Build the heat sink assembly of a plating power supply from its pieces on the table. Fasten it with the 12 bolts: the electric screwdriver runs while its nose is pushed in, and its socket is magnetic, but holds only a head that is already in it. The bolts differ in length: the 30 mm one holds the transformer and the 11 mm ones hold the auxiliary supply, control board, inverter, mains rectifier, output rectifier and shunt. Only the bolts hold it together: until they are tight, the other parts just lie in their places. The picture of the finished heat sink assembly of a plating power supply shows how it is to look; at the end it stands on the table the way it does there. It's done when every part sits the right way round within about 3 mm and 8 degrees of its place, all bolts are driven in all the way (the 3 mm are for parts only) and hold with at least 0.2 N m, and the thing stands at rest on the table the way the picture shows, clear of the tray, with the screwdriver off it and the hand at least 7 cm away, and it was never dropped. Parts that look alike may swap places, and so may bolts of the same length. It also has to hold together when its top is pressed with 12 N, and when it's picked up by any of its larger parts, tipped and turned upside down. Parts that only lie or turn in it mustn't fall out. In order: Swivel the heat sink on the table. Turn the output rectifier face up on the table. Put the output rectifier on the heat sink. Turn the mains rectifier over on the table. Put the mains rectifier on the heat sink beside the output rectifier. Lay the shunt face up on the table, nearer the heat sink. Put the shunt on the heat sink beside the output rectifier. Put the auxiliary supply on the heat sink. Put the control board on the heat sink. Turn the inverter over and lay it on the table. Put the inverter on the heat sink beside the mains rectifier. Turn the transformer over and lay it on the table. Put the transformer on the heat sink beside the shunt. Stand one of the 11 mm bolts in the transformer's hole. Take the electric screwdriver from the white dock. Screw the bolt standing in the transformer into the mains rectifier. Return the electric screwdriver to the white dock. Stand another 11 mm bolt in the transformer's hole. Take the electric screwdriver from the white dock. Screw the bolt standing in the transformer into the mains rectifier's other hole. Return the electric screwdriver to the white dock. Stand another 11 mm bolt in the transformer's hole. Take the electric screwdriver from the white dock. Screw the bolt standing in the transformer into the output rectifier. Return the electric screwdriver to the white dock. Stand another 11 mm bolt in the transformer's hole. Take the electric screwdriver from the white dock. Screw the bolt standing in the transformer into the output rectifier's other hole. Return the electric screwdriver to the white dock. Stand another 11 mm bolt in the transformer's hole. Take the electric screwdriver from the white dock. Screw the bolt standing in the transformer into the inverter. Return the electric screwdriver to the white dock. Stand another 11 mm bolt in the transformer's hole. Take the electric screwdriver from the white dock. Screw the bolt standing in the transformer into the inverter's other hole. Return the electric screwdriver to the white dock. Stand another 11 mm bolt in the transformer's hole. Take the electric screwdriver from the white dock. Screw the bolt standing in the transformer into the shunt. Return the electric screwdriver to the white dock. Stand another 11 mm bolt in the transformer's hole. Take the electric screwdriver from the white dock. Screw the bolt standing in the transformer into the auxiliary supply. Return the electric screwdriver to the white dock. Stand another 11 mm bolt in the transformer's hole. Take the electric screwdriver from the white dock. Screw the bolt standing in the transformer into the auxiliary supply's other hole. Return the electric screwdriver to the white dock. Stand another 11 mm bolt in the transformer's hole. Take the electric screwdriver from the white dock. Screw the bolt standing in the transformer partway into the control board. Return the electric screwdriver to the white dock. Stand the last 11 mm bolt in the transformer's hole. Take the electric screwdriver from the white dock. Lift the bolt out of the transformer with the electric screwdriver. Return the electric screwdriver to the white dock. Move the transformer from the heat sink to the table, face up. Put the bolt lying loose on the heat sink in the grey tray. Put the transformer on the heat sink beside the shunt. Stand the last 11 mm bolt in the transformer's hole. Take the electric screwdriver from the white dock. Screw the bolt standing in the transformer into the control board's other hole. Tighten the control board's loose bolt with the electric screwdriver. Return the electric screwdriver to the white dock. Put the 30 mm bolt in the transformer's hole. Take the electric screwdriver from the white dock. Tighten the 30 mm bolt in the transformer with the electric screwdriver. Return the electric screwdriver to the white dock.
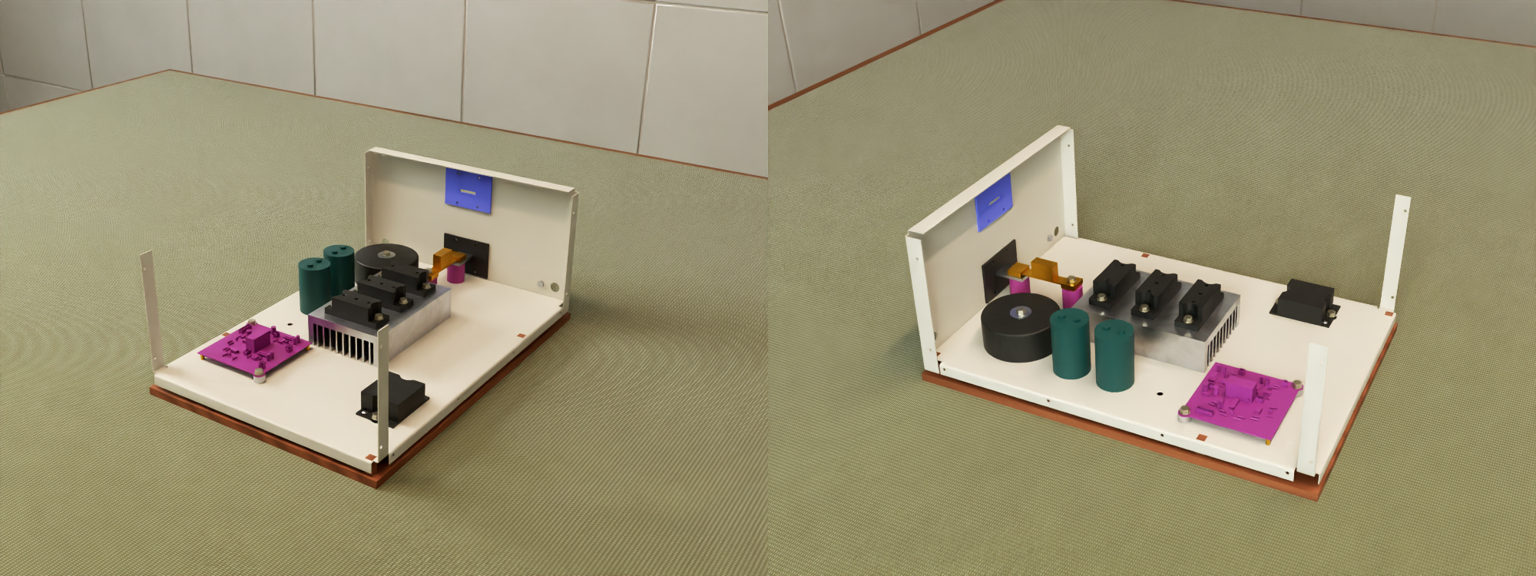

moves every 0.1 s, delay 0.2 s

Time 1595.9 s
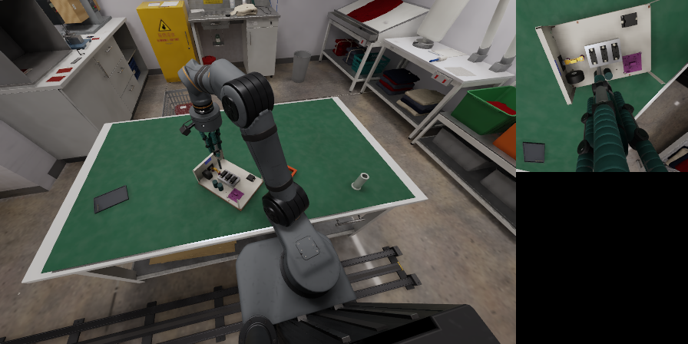C553 R460631381500600501600500496030e496549337

R549489498
R550490498
R550490498
R550491498
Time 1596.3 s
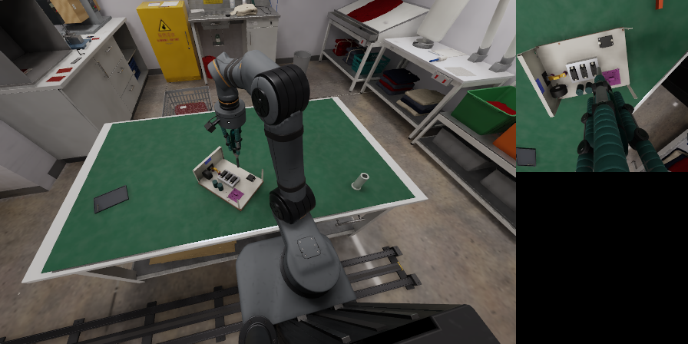C553 R482627380500600501600500496030e512543331

R550491498
R549492498
R550495497
R551497496
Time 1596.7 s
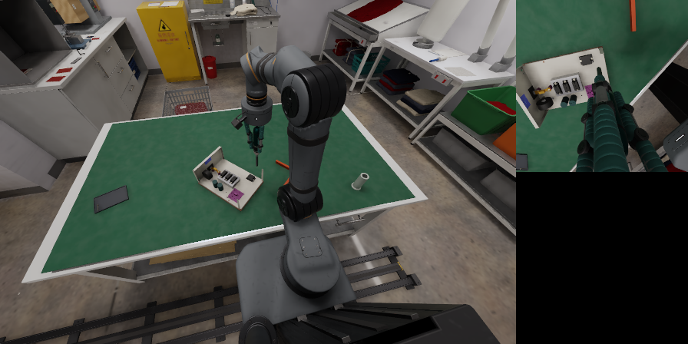C553 R504623379500600501600500495030e526541326

R551498497
R550499497
R550499498
R551499498
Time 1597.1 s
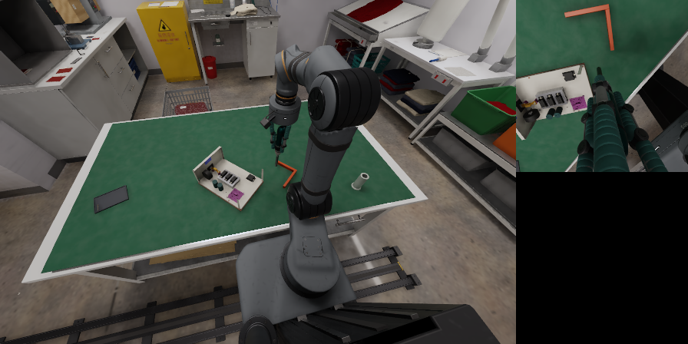C553 R526623378500600501600500496030e537539321

R551500498
R550500498
R550499498
R550499498
